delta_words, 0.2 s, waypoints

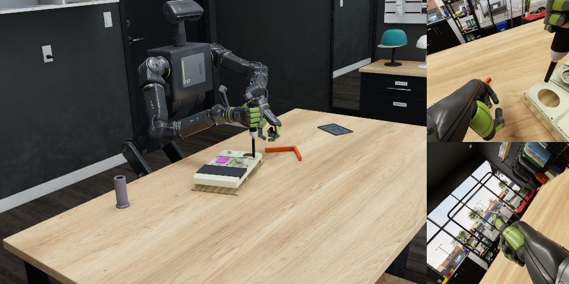R 179 493 1786, 100 -8 -6, -7 -9 -99, 0, tips 66 95 80, 22 34 71, 5 29 65, -11 28 64, -28 40 72. L 182 667 1921, -25 93 -25, -84 -8 53, 2, tips 18 -35 106, 18 -59 108, 7 -44 74, -10 -40 66, -21 -39 59. Base. Camera 731, -2 32 95, 100 6 0

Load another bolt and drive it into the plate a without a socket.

R down 5 near 1 tipaway 1t498500500i500503495m500505494r499502495l500500499 L right 0 tipaway 0 close 1t500500500i500500500m500500500r500500500l500500500
